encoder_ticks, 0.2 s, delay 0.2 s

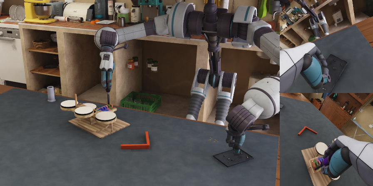R joints 43 73 -11 123 68 -68 15, 622 -394 952, 0 -3 -100, 94 34 -1, 25, tips 21 34 153, 33 79 154, 9 81 154. L joints 108 39 -98 65 116 -100 -130, 731 305 789, -4 2 -100, 91 41 -3, 0, tips 24 -45 133, 27 -72 136, 9 -54 93. Torso joints 418. Base. Camera 2017 472 1547, -84 -41 -37, -44 90 0
2542,2881,1927,3444,2818,1279,2224,25,21,34,153,33,79,154,9,81,154,3272,2492,936,2787,3372,913,565,0,24,-45,133,27,-72,136,9,-54,93,418,0,0,2048

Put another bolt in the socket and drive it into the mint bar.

2544,2880,1926,3442,2818,1278,2222,10,24,58,146,31,68,151,9,71,150,3272,2492,936,2788,3372,913,565,0,24,-45,133,27,-72,135,9,-55,92,418,0,0,2048
